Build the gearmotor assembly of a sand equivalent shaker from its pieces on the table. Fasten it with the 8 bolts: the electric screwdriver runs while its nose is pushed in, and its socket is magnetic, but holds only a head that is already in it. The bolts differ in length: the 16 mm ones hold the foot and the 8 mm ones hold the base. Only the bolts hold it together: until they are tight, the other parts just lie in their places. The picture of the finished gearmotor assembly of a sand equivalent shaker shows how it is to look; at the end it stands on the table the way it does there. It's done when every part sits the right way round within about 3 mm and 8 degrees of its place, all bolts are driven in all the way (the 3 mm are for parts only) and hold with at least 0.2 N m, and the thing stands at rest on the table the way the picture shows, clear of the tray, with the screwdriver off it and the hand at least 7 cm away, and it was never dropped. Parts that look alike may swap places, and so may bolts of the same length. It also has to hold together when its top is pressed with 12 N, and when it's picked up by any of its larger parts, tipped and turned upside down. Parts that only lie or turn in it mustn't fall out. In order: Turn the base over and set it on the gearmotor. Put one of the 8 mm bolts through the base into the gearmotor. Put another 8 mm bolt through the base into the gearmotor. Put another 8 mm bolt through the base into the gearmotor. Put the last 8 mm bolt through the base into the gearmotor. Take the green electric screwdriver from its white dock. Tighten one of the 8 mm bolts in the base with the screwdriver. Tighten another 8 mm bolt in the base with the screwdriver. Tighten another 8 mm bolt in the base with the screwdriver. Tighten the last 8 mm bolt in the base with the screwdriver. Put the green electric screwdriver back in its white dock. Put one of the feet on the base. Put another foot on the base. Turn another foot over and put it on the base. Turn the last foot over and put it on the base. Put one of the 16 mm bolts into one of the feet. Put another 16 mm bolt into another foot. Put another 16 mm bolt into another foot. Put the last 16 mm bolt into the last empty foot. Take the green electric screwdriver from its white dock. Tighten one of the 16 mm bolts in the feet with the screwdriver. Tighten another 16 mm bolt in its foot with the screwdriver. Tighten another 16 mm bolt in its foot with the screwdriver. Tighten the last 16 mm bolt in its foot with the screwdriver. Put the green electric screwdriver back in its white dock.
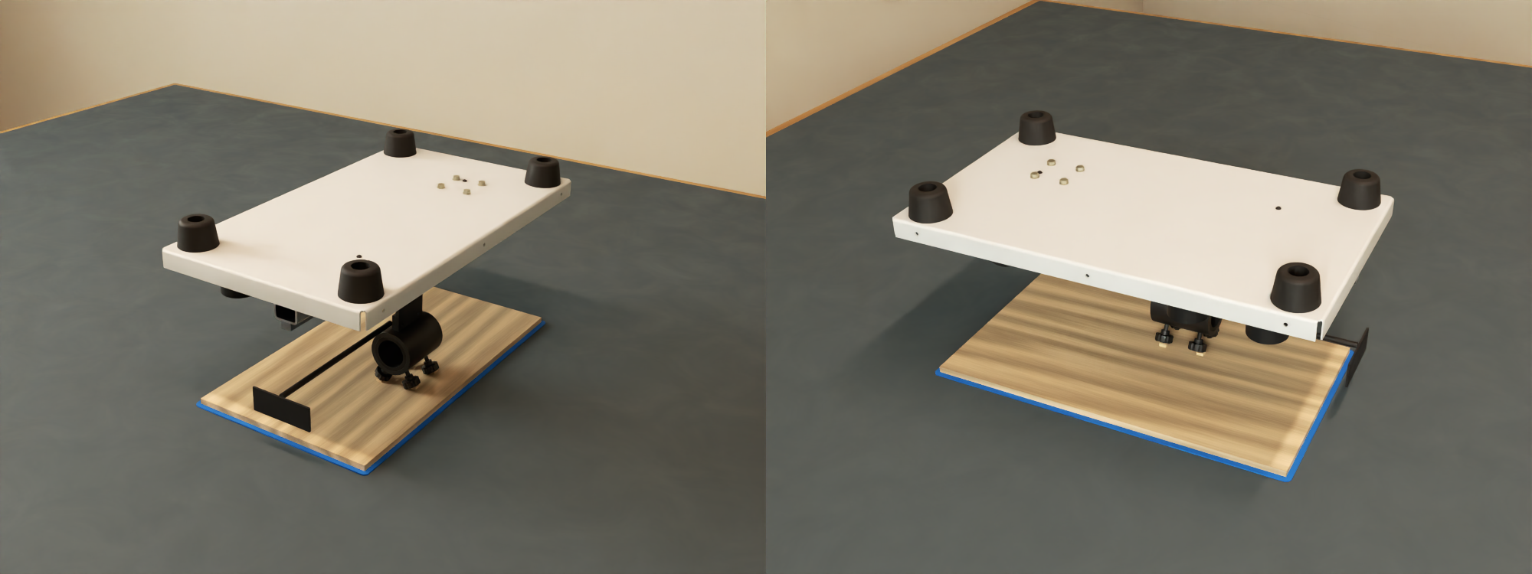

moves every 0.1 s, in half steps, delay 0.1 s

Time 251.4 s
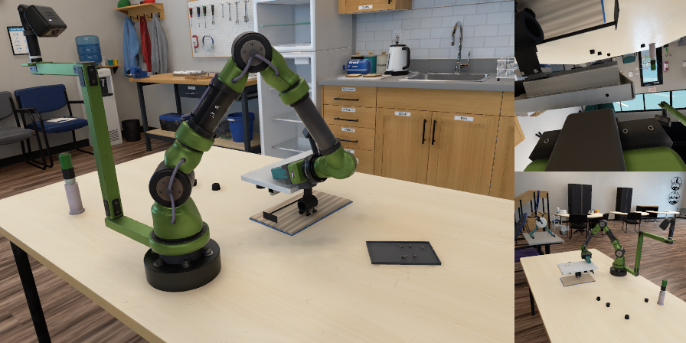C519 R508588502438530572424500435006e498507452

hold
hold
hold
hold
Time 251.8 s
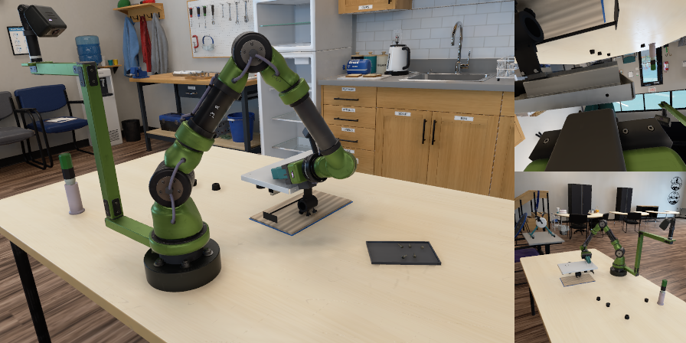C519 R508588502438530572424500435006e498507452

hold
hold
hold
hold
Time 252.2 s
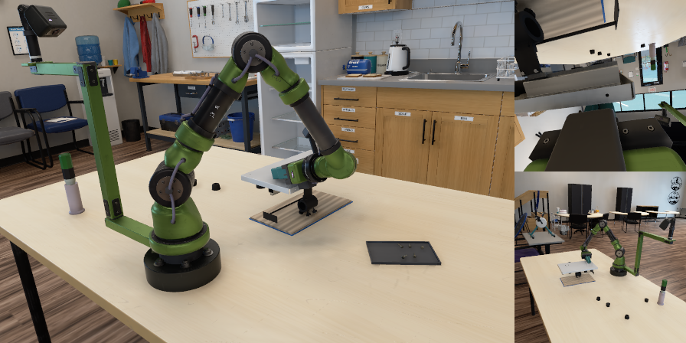C519 R508588502438530572424500435006e498507452

R500496500
R500486500
R506476506494500494500
R517468517483500485500
